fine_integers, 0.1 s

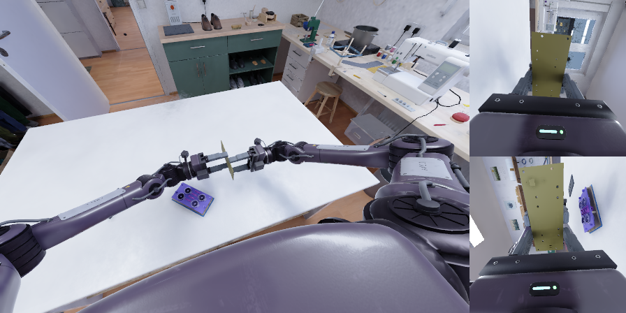R 434 -122 169, 0 100 1, 0 1 -100, 63. L 464 -103 169, -1 -100 -1, 0 -1 100, 63. Base. Camera 125 -25 667, 56 -19 -81, -33 -95 0
43396,-12183,16909,-15612,1,-27,6261,46411,-10260,16939,15761,-76,-12,6259,0,0,0

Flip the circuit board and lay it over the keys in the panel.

43347,-12197,16846,-15631,-2,-9,7761,46476,-10240,17012,15703,-59,7,5829,0,-5,2
